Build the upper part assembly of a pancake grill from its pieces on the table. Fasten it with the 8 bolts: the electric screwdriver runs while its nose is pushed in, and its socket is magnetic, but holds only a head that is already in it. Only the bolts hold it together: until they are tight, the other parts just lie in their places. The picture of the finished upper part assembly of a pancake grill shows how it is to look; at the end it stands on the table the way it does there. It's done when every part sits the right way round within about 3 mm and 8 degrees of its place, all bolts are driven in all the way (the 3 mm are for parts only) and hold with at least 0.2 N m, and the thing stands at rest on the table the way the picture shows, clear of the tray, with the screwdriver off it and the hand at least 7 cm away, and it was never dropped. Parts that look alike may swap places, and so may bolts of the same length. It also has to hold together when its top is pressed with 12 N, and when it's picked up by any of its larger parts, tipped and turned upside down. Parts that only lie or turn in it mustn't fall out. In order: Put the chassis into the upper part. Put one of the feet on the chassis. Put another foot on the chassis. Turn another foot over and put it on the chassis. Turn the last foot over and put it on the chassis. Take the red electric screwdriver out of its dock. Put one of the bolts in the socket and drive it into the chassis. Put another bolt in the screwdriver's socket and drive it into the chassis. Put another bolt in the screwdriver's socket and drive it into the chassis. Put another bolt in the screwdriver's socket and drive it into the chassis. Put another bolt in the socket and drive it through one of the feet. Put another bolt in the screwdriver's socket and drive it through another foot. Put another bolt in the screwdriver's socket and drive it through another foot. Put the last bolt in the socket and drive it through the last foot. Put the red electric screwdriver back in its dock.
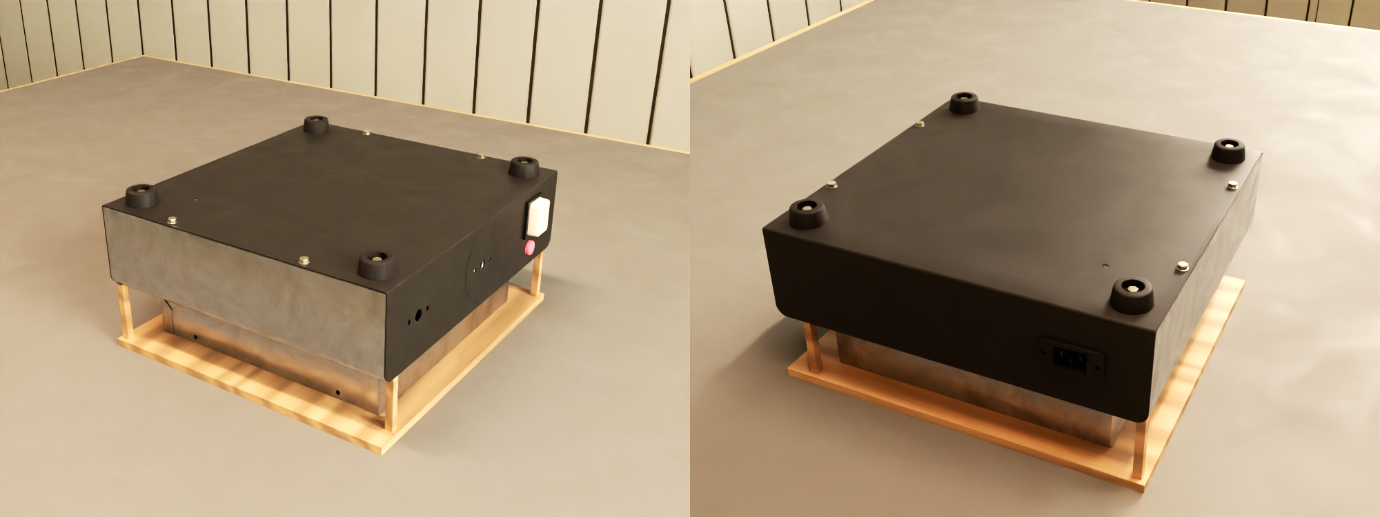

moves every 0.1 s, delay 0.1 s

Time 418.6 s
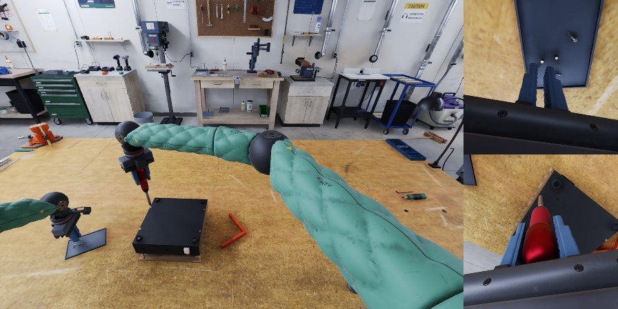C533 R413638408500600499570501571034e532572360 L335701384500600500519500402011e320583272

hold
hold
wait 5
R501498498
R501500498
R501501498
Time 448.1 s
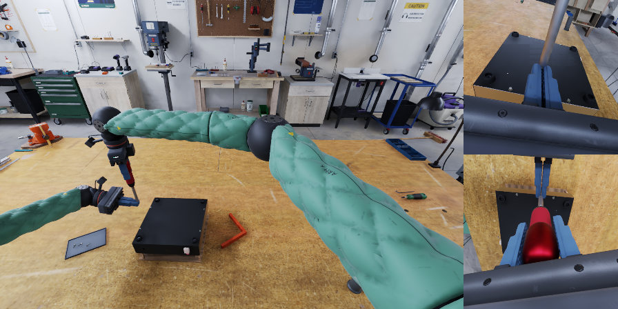C533 R407621397500600501467499595034e530562361 L408658397599517500500500400002e328603280

R501497498500480500500 L500497499
R502497499499479500500
R502497499499483500500
hold
R502498498500498499500 L501497499
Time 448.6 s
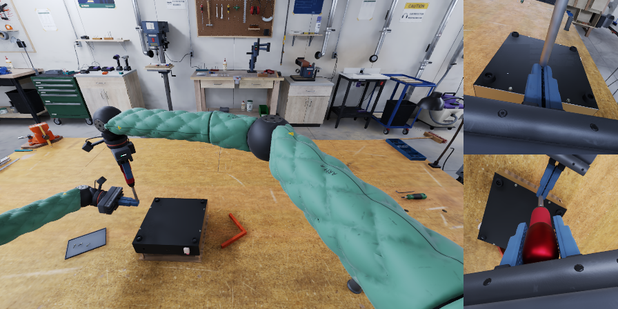C533 R407621397499600500436499577034e531562361 L407658397599517500500500400002e328603280

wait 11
L501498499
hold
hold
R501498498500500500500
hold
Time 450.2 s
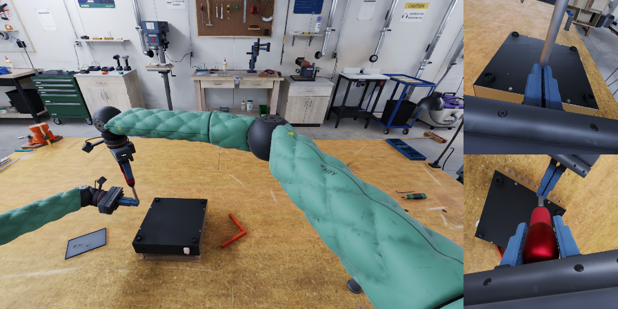C533 R407621397500600501434499575034e531562361 L408658397599517500500500400002e328603280

hold
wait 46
L501498499500500500514
L501498499500500500509
hold
R502497499
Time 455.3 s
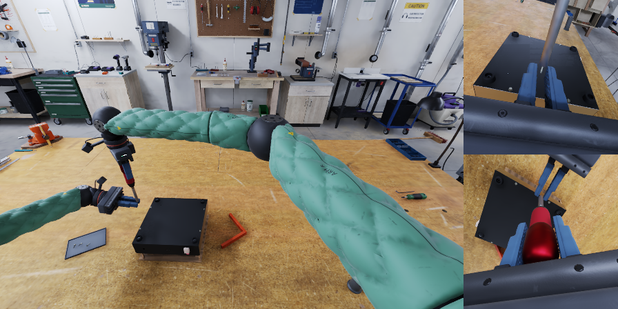C533 R407621397500600501434499575034e530562361 L407658397599517500500500400016e328603280

hold
hold
R501496498 L498497499
R501492498 L491496499499500501500
R501489499 L480497497496499505500
R501488499 L469500495491497510500
